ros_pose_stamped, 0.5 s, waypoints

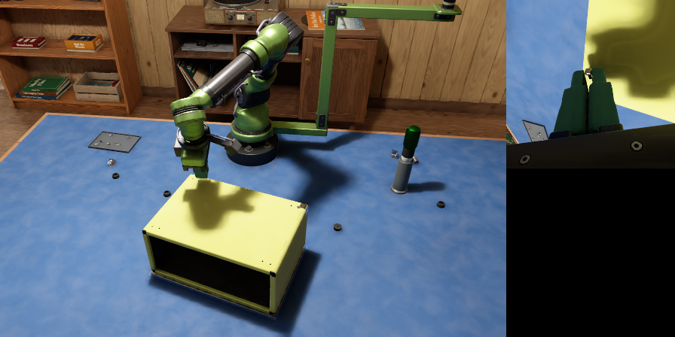R 354 -70 185, -35 -4 -94, 94 3 -35, 6. Camera 1140 166 814, -78 -11 -61, -13 99 -1
pose: {position: {x: 0.3543, y: -0.0703, z: 0.1853}, orientation: {x: -0.681, y: -0.711, z: 0.137, w: 0.112}}
gripper: {position: 0.0064}

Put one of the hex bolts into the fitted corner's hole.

pose: {position: {x: 0.4005, y: 0.0467, z: 0.1859}, orientation: {x: -0.519, y: -0.845, z: 0.103, w: -0.081}}
gripper: {position: 0.0071}
